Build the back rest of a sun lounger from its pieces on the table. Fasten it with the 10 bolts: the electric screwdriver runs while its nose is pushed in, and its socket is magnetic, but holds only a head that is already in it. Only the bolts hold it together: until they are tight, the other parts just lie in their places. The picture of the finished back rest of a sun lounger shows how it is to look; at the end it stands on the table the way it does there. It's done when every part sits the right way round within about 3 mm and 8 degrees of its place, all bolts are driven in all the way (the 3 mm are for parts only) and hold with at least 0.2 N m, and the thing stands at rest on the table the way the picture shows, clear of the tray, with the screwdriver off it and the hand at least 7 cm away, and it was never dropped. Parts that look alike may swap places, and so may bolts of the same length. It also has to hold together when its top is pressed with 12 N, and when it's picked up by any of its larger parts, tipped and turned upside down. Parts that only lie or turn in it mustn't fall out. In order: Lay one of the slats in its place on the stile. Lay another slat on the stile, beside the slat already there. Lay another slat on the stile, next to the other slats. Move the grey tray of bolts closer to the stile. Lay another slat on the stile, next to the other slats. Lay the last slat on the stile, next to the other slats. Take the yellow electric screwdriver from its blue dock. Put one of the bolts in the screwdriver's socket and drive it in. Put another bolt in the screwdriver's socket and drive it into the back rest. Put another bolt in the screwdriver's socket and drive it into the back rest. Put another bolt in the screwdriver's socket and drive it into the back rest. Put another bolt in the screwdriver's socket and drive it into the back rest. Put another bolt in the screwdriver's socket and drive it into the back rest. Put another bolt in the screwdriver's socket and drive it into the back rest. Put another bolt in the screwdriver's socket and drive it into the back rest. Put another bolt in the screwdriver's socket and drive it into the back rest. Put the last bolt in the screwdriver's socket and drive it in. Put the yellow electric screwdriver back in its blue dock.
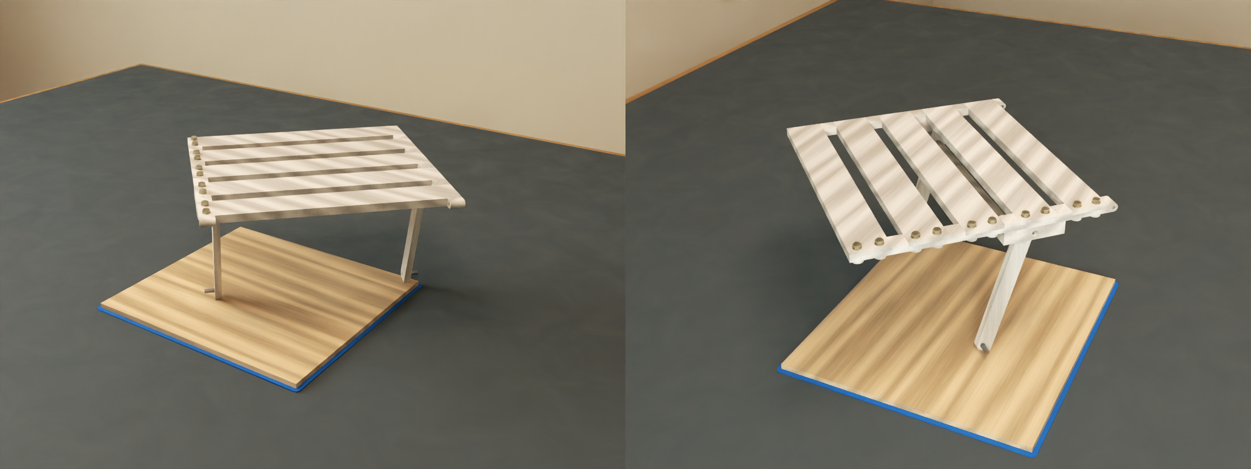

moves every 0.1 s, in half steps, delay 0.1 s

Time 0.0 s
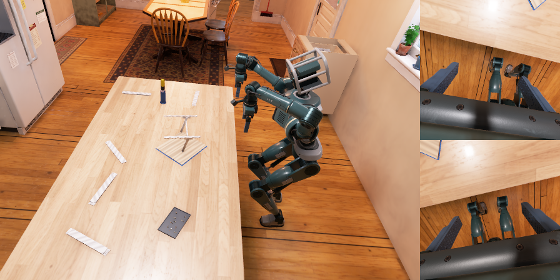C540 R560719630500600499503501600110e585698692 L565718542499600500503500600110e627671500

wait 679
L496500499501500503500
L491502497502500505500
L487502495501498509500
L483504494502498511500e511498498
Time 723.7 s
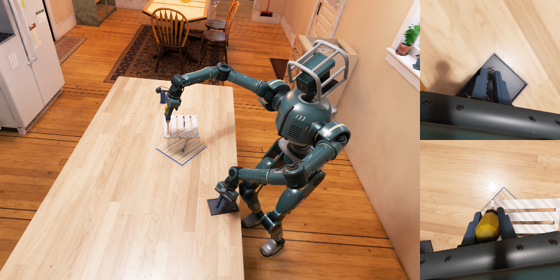C540 R459726558473596491469500595028e532678611 L535789458468590470431500572012e602699436

hold
hold
hold
hold
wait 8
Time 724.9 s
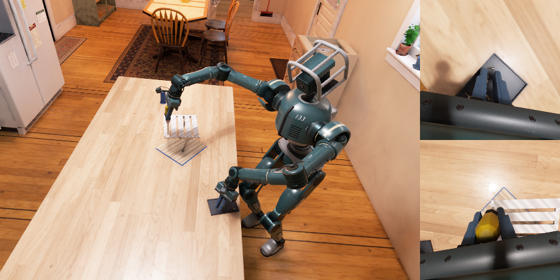C540 R459726558473596491469500595028e532678611 L535789458468590470431500572012e602699436

hold
hold
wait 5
R500504500 L501506498
R500508500 L501512498
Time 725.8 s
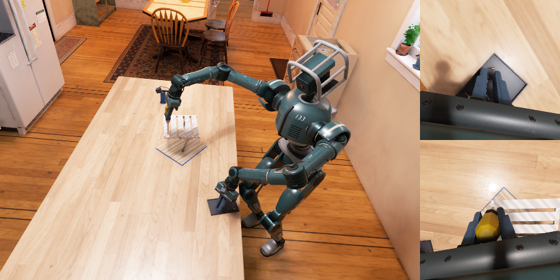C540 R459726558473596491469500595028e532678611 L535789458468590470431500572012e602699436

R500510500 L501516498
R500508500 L500512500
R500506500 L500508500
R500504500 L500506500
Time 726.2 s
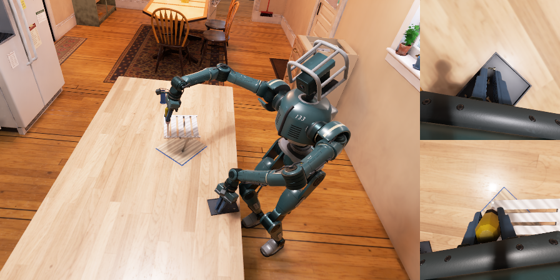C540 R459728558473596491469500595028e532679611 L535792458468590470431500572012e601700436

hold
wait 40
L502500501500500500488
R502500501
R504502501
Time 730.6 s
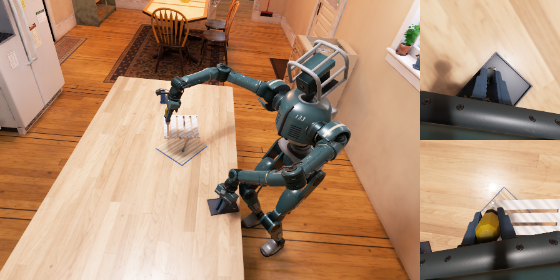C540 R459729558473596491469500595028e532679611 L535792458468590470431500572008e601701436

R502502501
R502502501
R501504498
R500506500
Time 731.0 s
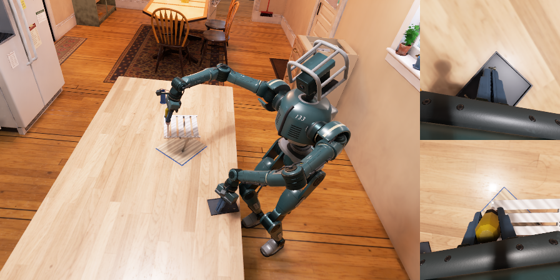C540 R459729558472596491469500595028e532680611 L535792458468590470431500572002e601701436

R500506500
R500508500
R500510500
R500512500
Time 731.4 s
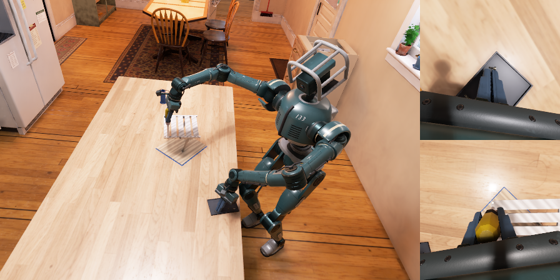C540 R459730558472596491469500595028e532680611 L535792458468590470431500572002e601701436

R500512500
hold
hold
hold
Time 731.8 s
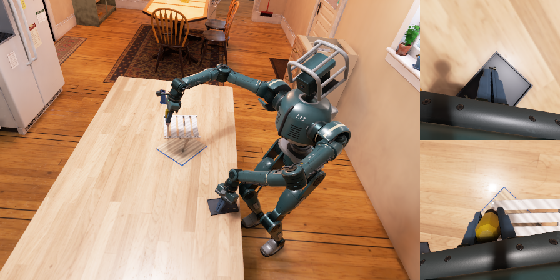C540 R459730558472596491469500595028e532680611 L535792458468590470431500572002e601701436

hold
hold
hold
hold
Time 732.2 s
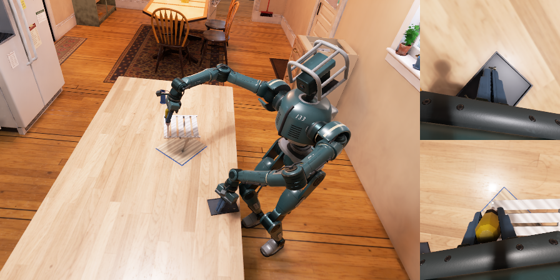C540 R459730558472596491469500595028e532680611 L535792458468590470431500572002e601701436

hold
hold
hold
hold
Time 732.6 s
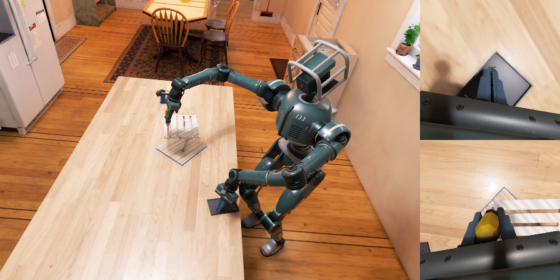C540 R459730558472596491469500595028e532680611 L535792458468590470431500572002e601701436

R500510500
hold
hold
hold
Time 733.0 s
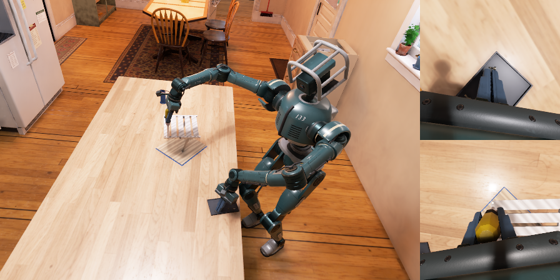C540 R459730558472596491469500595028e532680611 L535792458468590470431500572002e601701436

hold
hold
hold
hold
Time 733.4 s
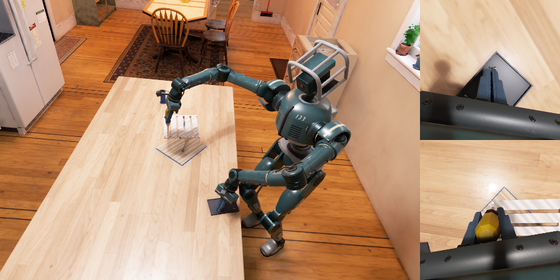C540 R459730558472596491469500595028e532680611 L535792458468590470431500572002e601701436

hold
hold
hold
hold
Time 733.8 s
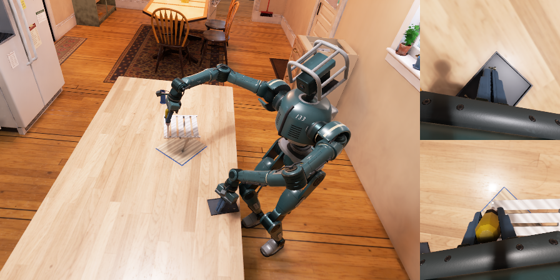C540 R459730558472596491469500595028e532680611 L535792458468590470431500572002e601701436

hold
hold
hold
hold
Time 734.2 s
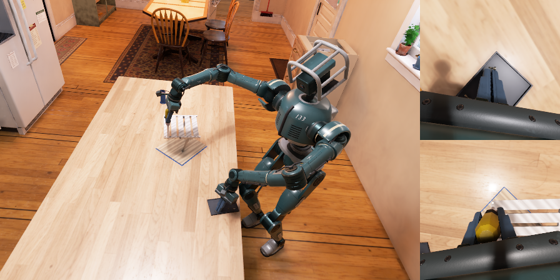C540 R459730558472596491469500595028e532680611 L535792458468590470431500572002e601701436

hold
hold
hold
hold
